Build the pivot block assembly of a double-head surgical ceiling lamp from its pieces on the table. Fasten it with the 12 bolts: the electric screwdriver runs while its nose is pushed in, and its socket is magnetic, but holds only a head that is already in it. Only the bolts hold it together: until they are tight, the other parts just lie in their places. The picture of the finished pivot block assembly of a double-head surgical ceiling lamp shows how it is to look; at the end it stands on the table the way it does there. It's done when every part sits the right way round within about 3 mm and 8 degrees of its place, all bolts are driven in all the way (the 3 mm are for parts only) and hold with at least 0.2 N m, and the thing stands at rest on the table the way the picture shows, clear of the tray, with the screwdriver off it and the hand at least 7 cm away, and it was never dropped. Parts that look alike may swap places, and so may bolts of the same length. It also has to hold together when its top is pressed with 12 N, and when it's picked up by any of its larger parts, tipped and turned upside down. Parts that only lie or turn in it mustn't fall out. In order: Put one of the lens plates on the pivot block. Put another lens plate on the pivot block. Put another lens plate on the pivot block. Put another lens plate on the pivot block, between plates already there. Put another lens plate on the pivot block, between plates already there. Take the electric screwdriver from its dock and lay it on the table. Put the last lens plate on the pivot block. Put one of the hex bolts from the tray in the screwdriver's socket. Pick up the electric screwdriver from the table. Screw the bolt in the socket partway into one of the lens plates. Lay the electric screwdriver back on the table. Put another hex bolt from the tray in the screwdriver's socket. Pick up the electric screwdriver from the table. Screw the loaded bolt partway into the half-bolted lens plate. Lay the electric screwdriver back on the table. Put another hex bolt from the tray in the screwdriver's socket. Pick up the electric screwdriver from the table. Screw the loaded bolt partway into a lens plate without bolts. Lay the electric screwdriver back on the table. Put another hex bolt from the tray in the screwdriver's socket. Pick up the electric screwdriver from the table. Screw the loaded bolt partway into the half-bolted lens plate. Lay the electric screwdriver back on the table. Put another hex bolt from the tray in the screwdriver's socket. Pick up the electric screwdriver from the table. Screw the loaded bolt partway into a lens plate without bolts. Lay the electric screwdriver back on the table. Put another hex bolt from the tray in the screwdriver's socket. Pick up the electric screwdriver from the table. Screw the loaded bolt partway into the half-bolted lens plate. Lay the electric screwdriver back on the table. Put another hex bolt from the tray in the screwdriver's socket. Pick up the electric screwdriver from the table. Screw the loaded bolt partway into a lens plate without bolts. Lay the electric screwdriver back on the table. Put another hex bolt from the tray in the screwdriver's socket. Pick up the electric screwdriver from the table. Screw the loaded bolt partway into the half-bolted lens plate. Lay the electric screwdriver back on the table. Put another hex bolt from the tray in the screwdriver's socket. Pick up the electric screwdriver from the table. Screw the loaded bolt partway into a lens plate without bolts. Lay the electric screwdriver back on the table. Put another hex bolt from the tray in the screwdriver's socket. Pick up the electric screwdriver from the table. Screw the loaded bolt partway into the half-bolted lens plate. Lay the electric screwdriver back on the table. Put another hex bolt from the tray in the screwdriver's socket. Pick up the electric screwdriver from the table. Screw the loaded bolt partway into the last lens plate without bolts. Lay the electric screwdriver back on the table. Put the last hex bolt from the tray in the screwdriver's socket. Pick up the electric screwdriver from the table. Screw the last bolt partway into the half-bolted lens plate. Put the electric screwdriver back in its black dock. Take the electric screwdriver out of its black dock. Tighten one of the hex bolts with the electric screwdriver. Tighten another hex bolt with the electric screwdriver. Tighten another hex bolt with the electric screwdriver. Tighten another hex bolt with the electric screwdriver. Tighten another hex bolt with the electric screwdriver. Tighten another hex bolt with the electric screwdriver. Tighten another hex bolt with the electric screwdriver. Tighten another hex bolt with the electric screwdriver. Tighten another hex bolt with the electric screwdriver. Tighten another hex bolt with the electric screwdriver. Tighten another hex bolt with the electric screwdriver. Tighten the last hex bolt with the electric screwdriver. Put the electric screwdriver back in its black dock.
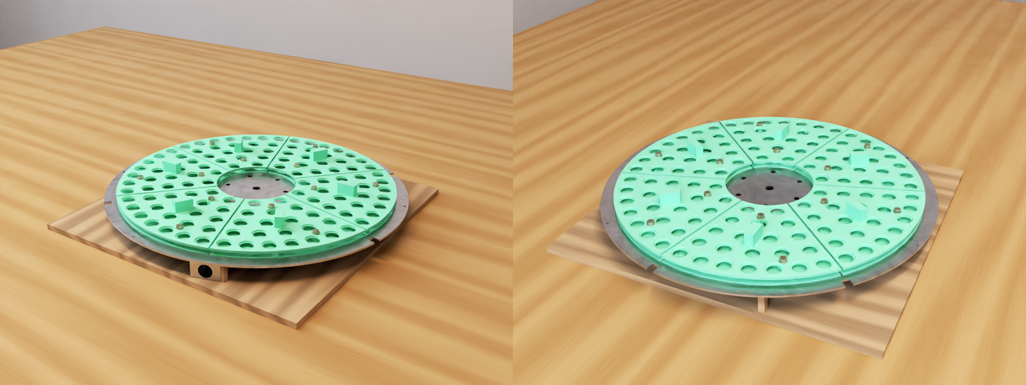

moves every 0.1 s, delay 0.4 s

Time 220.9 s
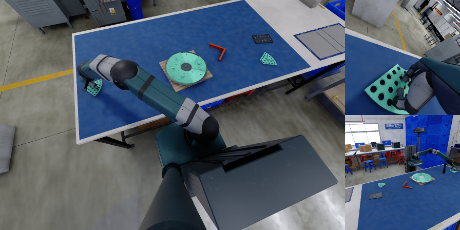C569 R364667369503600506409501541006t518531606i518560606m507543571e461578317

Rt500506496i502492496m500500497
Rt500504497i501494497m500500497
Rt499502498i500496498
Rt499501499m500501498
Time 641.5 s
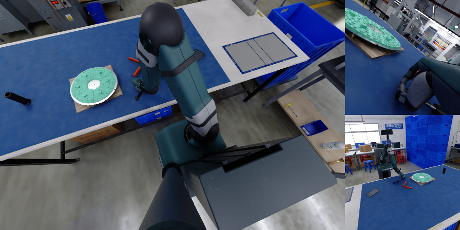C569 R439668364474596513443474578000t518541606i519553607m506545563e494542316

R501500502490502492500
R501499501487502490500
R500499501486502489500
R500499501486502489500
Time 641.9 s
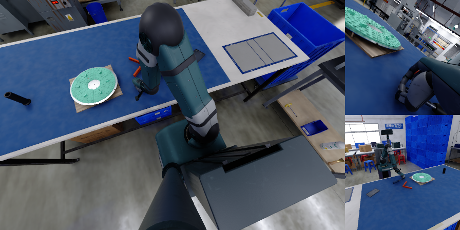C569 R440668365475596512443476579000t518541606i519553607m506545563e494542316

R500500501487502489500
R499499501488502490500
R499499502490502491500
R500500501493501494500
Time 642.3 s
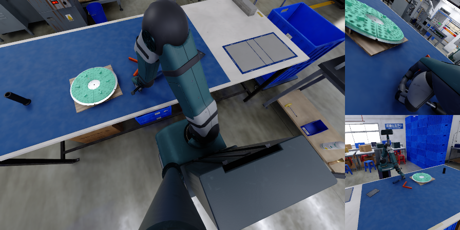C569 R440668365488599495444497583000t518541606i519553607m506545563e496540314

R501500501496501497500
R501499501500500500500
R501499501502500502500
R501499500503500502500
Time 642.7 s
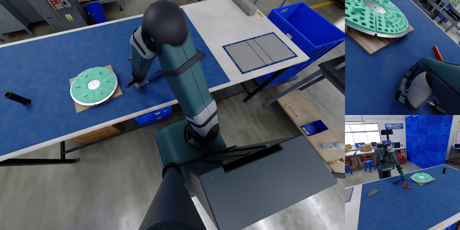C569 R441668364501598478447519583000t518541606i519553607m506545563e495541315

R500500500502500502500
R499500499
R498500498
R497500498
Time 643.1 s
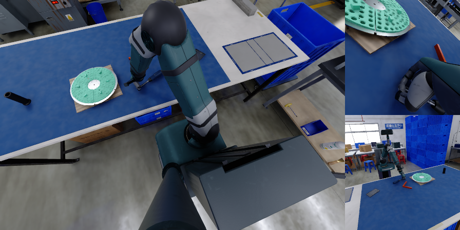C569 R441668365503597476448522583000t518541606i519553607m506545563e495541315

R497500498500499500500
R497500498
hold
R499500499
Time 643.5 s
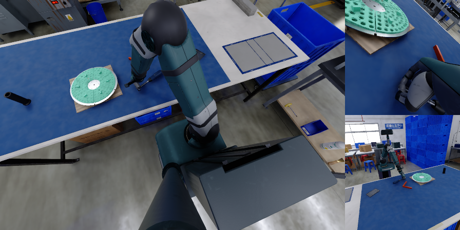C569 R441668364501598478448519583000t518541606i519553607m506545563e495541315

hold
hold
hold
hold
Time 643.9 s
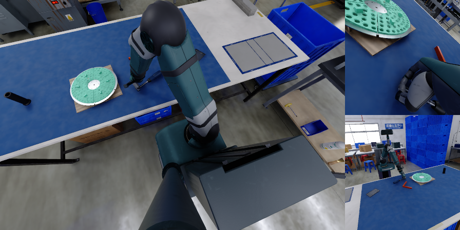C569 R440668364501598478447519582000t518541606i519553607m506545563e495541315

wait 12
Rt501503498i501497498
Rt499500500i500499500
Rt500498500i500502500
Rt500496500i499504500
hold
Rm500499503
Ri500502500m500499507
Rt500499500m500499509
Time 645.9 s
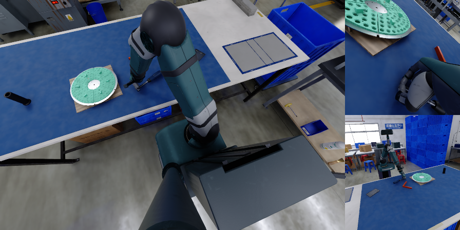C569 R439668363501597478447519582000t517540606i519553607m506545563e495541315

Rt500498501m500500507
Ri500501501m500500505
R499500500
R498500499
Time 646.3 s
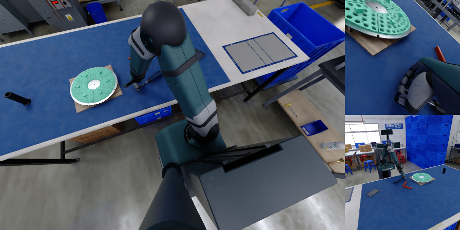C569 R439668363501597478447519582000t517537606i519557607m506544566e495541315

R497499498500499500500
R495498497
R495495496500499500500
R495491496500499500500
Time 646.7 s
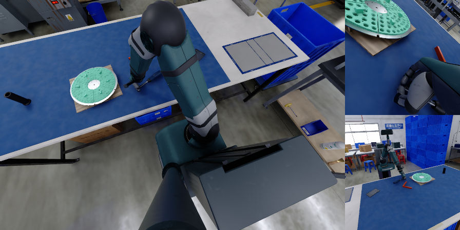C569 R439668363501597478447519582001t517535607i519559608m506543573e495541315

R497487497500499500500
R498484499
R499485500
hold
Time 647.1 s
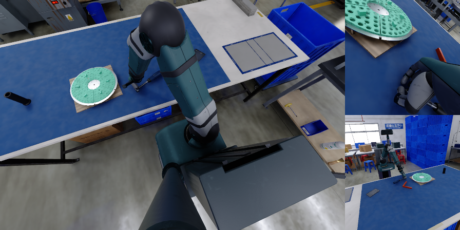C569 R438667362501597478446519582001t517535607i519559608m506543574e494541314

hold
hold
hold
hold
